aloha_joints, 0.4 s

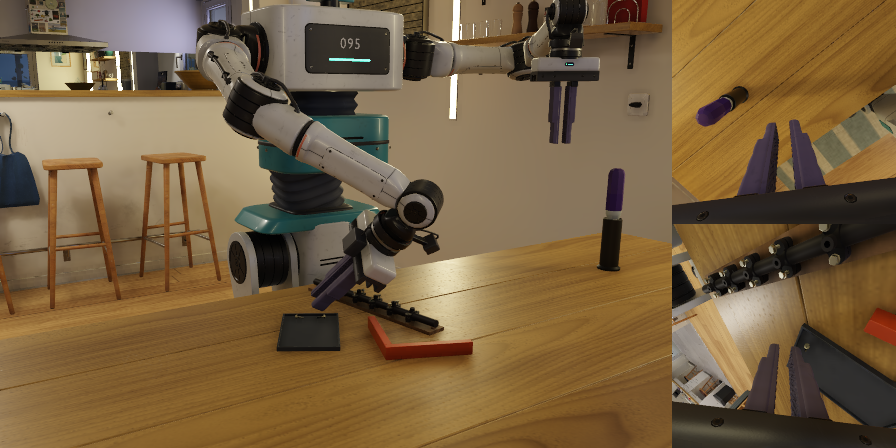R joints 71 14 -107 55 -79 105 -29, 370 -200 36, -65 -30 -70, 76 -38 -53, 13. L joints 78 82 -61 116 -84 106 4, 359 399 286, 0 0 -100, -50 -87 0, 15. Torso joints 400. Base. Camera 1261 -707 379, -84 51 -20, 52 86 0
[1.356, 1.435, -1.063, 2.031, -1.466, 1.844, 0.078, 0.12, 1.240, 0.240, -1.870, 0.967, -1.377, 1.834, -0.514, 0.10, 0.400, 0.000, 0.000, 0.000]

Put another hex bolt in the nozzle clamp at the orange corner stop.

[1.356, 1.435, -1.063, 2.031, -1.466, 1.844, 0.079, 0.12, 1.222, 0.215, -1.872, 0.899, -1.372, 1.840, -0.523, 0.10, 0.400, 0.000, 0.000, 0.000]
